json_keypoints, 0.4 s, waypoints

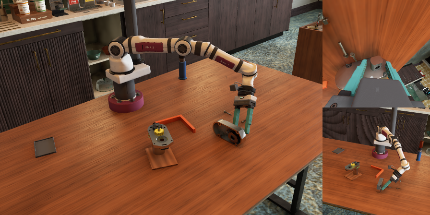R 560 174 41, 35 -56 -75, 91 4 40, 50. Camera 1208 -676 737, -70 52 -49, 61 79 -5
{"arm": {"points": [517.8, 241.6, 130.1, 528.3, 172.6, 26.5, 592.0, 175.2, 54.6]}}

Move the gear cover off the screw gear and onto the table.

{"arm": {"points": [518.1, 240.4, 129.4, 548.8, 172.3, 34.6, 572.3, 173.2, 45.1]}}
